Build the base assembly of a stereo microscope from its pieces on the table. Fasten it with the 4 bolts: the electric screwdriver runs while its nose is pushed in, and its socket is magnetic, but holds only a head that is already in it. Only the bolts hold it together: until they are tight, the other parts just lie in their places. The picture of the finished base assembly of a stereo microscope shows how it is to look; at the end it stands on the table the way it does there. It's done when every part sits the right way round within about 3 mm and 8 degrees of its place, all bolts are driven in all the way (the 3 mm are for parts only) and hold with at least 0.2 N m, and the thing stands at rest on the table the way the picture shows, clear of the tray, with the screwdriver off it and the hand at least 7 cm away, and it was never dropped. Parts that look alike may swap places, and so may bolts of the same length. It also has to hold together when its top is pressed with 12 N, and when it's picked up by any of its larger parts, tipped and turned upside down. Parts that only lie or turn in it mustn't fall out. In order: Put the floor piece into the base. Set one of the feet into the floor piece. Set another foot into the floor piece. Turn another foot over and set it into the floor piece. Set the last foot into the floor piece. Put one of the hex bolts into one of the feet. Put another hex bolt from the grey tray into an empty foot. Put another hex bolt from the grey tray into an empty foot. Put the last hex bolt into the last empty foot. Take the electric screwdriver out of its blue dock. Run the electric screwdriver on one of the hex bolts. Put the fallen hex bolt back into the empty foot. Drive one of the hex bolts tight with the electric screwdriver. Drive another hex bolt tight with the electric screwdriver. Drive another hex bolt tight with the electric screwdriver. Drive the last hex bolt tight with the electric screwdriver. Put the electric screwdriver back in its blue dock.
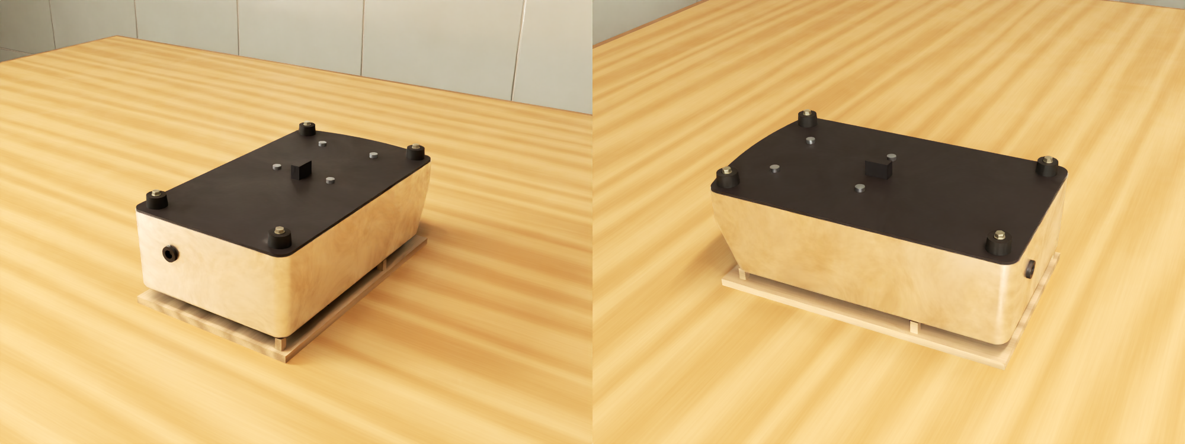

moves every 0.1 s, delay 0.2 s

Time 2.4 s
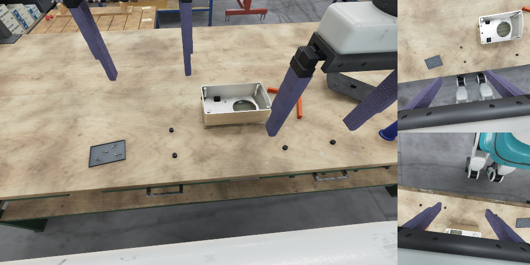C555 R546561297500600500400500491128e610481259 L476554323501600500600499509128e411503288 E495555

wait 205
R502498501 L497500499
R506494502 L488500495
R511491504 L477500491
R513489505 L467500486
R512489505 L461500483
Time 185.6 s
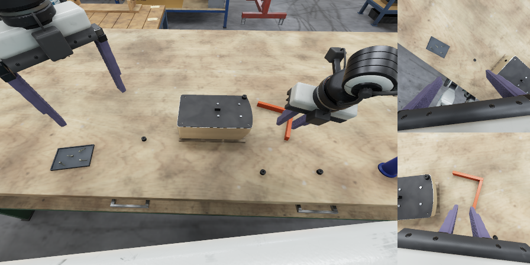C555 R571608336500594535595511472034e633528272 L446573322501600502570498571128e388515274 E495555

R534513462494524498500
R531513465495522497500
R526514472497518497500
R518517479498513498500
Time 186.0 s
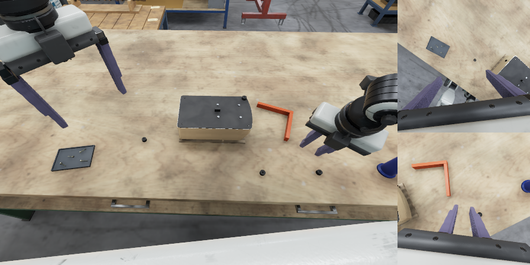C554 R585613315512597523577505437034e635531256 L443572321501600502571498570128e385514273 E495555

R511516488498508498500
R505512495499504499500
R502508499
R501505500
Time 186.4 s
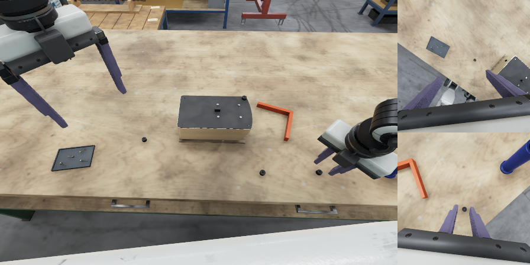C554 R593620306520597516562501422034e637533250 L443572321501600502571498570128e385514273 E495555

hold
hold
hold
hold
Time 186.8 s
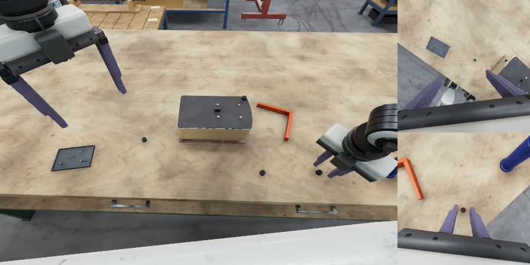C554 R594622306520597516561500421034e637534251 L443572321501600502571498570128e385513273 E495555

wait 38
R500503500500500500495
R500509501
R500512500
R500509500
R500506500
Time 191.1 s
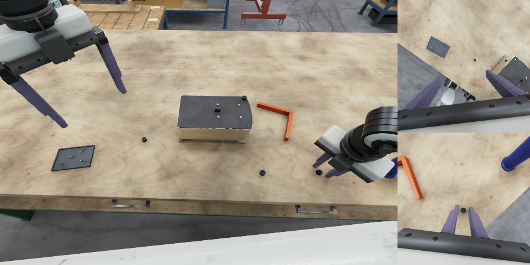C554 R594625306520597516561500421029e636534251 L443572321501600502571498570128e385513273 E495555

hold
R500501501
R500501501500499500495
hold
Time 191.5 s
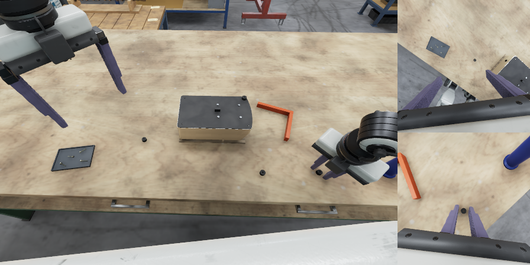C554 R594627306520597516561500421029e636534253 L443572321501600502571498570128e385513273 E495555

hold
hold
R500499500500500500495
hold
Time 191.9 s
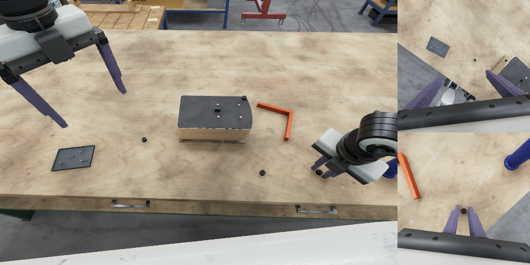C554 R594627306520597516562500421024e636534253 L443572321501600502571498570128e385513273 E495555

R500500500500500500495
hold
R500500500500501500495
hold
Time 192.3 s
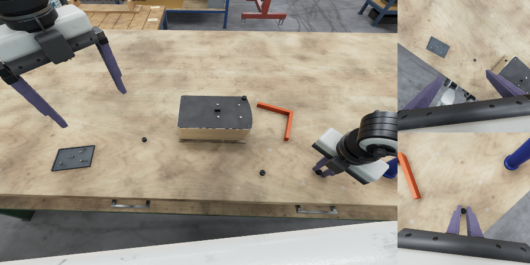C554 R594627306520597516562500421016e636534253 L443572321501600502571498570128e385513273 E495555

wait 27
R500499500
R500490500
R498481501500499500500
R494476503500495500500
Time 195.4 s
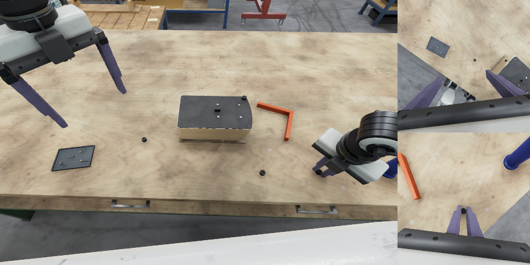C554 R594627306520597516561500421015e636534253 L443572321501600502571498570128e385513273 E495555

R487475507499491500500
R476477513498484501500
R466480519497477501500
R460483522497472501500e487486535
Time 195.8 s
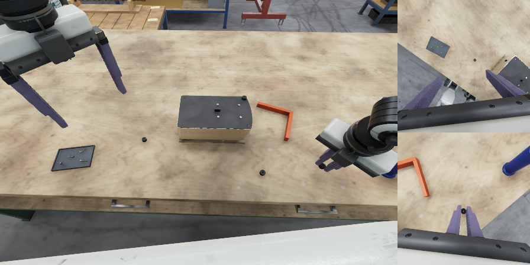C554 R591617307518597517567500426015e636533252 L443572321501600502571498570128e385513274 E495555

R457484524498470502500
R456485524499470502500
R456486524500470502500
R455486525501470502500e480487529
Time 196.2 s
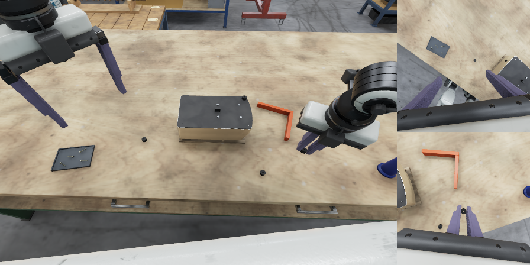C554 R574609317510598519591499458015e631528266 L443572321501600502571498570128e385513273 E495555

R456486525502470501500
R458486524503471501500
R461489521503473501500
R468496517503478501500
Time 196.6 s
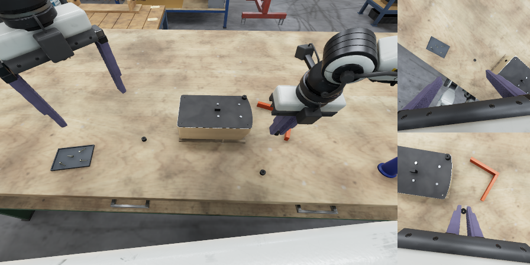C554 R554602328499598521600500503015e621522281 L443571321501600502571498570128e385513273 E495555

R475502513503483501500
R486506508502490501500
R496507503
R499506500
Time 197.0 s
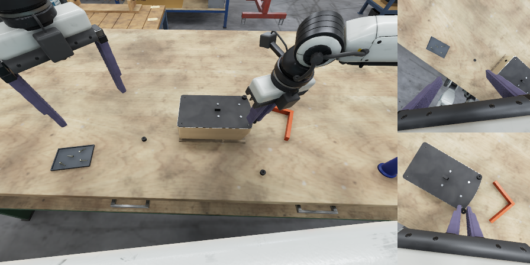C554 R540600335491597523593500537015e614521289 L443571321501600502571498570128e385513273 E495555

R500503500
hold
hold
hold
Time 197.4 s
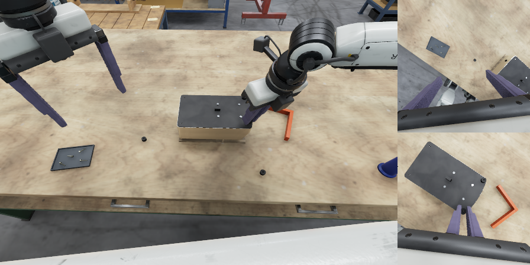C554 R538602336489597524592500539015e613522290 L443571321501600502571498570128e385513273 E495555

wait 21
R500501500
R500502500
R500504500
R500504500
R499504500
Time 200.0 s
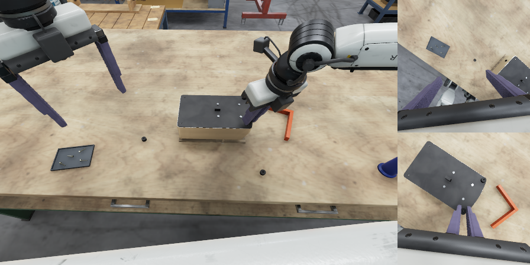C554 R538603336490597524592500539015e613522290 L443571321501600502571498570128e385513273 E495555

R499504500
R500504500e498498501
hold
R500501500
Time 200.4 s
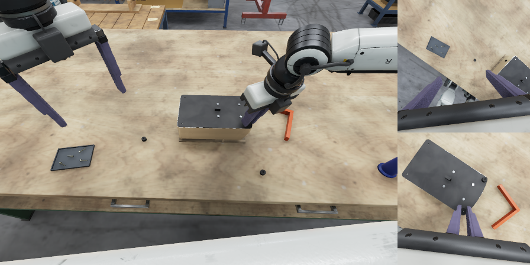C554 R538605336490597524592500539015e612523290 L443571321501600502571498570128e385513273 E495555

R500502500
hold
R500502500
R500502500
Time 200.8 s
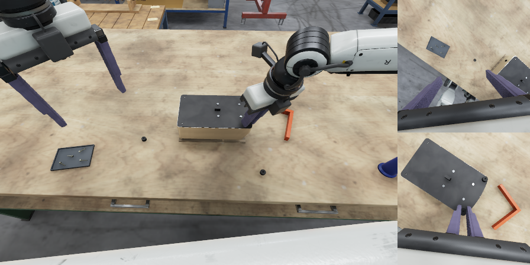C554 R538605336490597524592500539015e612522290 L443571321501600502571498570128e385513273 E495555

R500500500
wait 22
R500500500500500500514
R500500500500500500512
hold
hold
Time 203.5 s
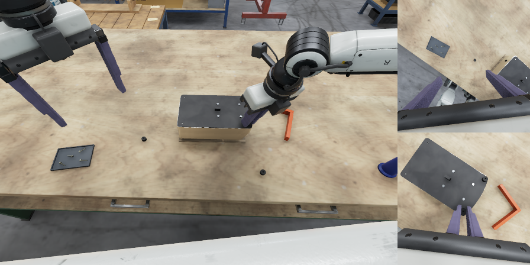C554 R538605336490597524592500539015e612522290 L443571321501600502571498570128e385513273 E495555

hold
hold
hold
hold
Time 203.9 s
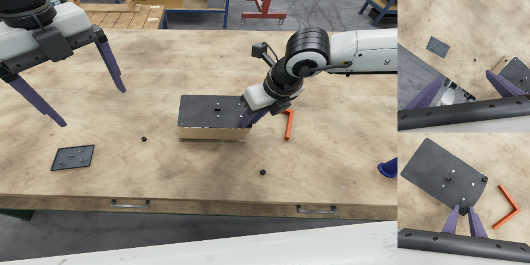C554 R538605336490597524592500539027e612522290 L443571321501600502571498570128e385513273 E495555

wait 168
R500497500
R500489499500499500500
R502484495501497500507
R505489486502493502500
R508499476503488504500
R511511468505484506500
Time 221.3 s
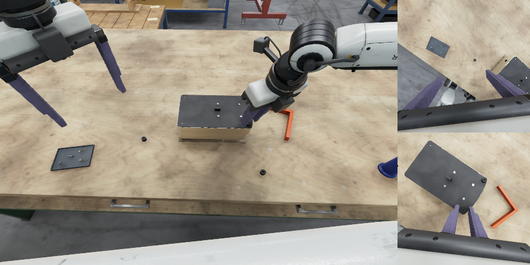C554 R539601335489596524591500541027e614521289 L443571321501600502571498570128e385513273 E495555

R512519464506482506500
R512521463507482506500
R511521464507483506500
R509520468507485505500
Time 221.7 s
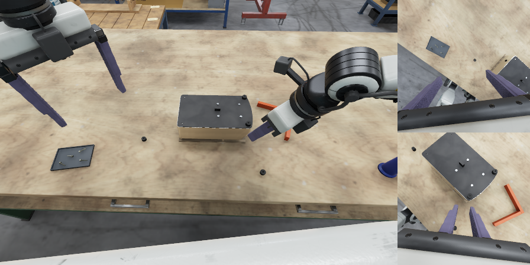C554 R543605322476593527580503560034e627527274 L443571321501600502571498570128e385513273 E495555

R507519474506488504500
R505519482504492503500
R504518489502495501500
R502514495
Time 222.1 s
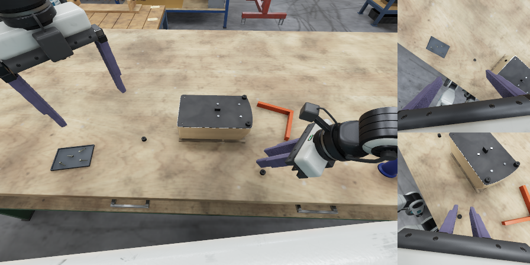C554 R547614308463588530564500577034e636534254 L443571321501600502571498570128e385513273 E495555

R500509499500499500500
R500505500
R500503500
hold
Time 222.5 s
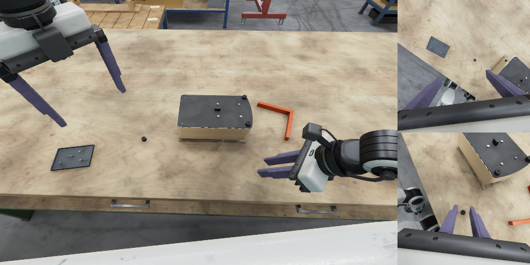C554 R548620305460587530560499580034e637535251 L443571321501600502571498570128e385513273 E495555

hold
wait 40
R500500500500500500495
R500504500
R500509500
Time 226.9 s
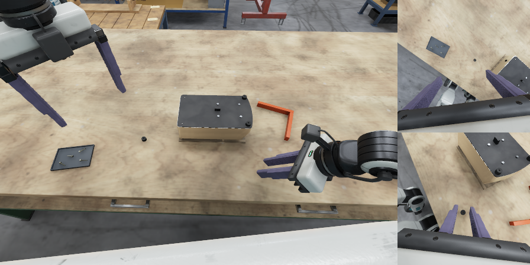C554 R548620305460587530560500580034e636535251 L443571321501600502571498570128e385513273 E495555

R500511500
R500509500
R500505500
R500503500
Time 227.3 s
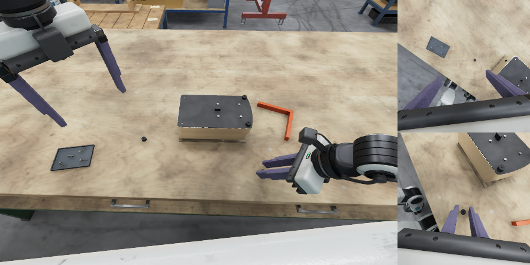C554 R548624305460587530560500580029e636536253 L443571321501600502571498570128e385513273 E495555

R500502500500500500503
hold
hold
R500499500500500500495
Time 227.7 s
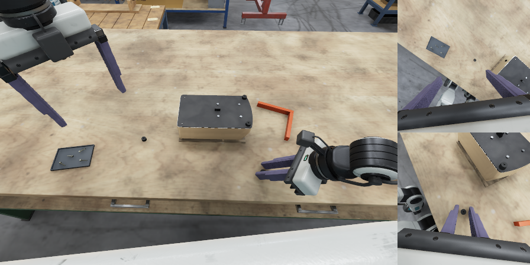C554 R548625305460587530560500580029e636536254 L443571321501600502571498570128e385513273 E495555

hold
R500500500500501500495
hold
hold
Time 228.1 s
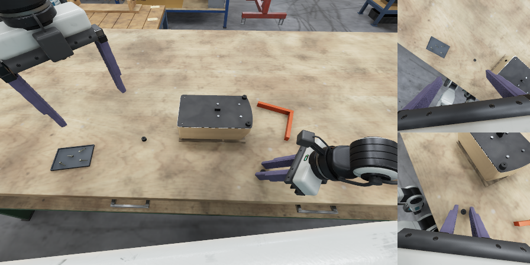C554 R548625305460587530560500580032e636536254 L443571321501600502571498570128e385513273 E495555

R500500500500500500495
hold
hold
hold
hold
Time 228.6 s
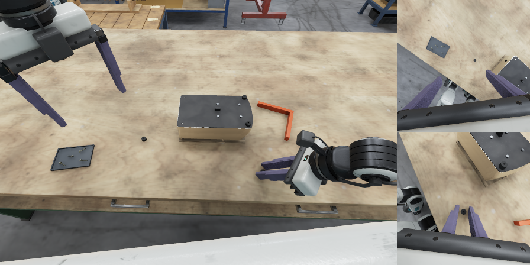C554 R548625305460587530560500580027e636536254 L443571321501600502571498570128e385513273 E495555

R500500500500500500495
hold
R500500500500500500495
hold
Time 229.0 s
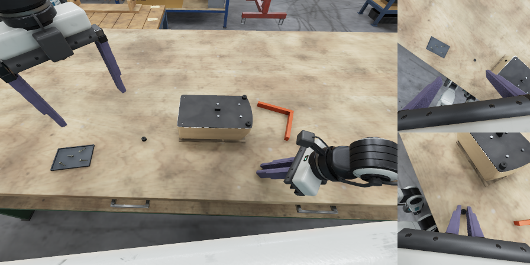C554 R548625305460587530560500580017e636536254 L443571321501600502571498570128e385513273 E495555

R500500500500500500495
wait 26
R500496500 L503502499501501498460
R500487500 L511507496504505493460
R497479500498501501500 L519513492508510488460
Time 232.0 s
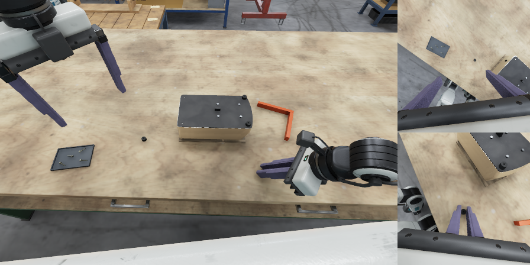C554 R548625305460587530560500580016e636536254 L444571321502600502571498570128e385513273 E495555

R491476501493503504500 L527517489513514484500
R485477504487506507500 L533520487516516481460
R477480506480511510500 L536521486518516480460
R470482506474514512500 L537521486520516480460
